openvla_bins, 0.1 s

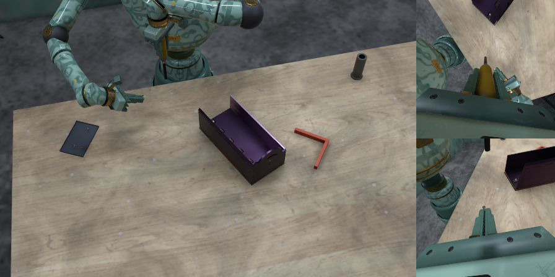R -253 -146 1960, 76 1 65, 51 61 -60, 2. L -155 -304 1801, 3 59 81, -47 72 -51, 30. Base. Camera 1621, -3 -58 -81

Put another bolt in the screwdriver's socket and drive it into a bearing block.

143 121 126 140 139 122 0 128 128 128 128 128 128 0 128 128 128
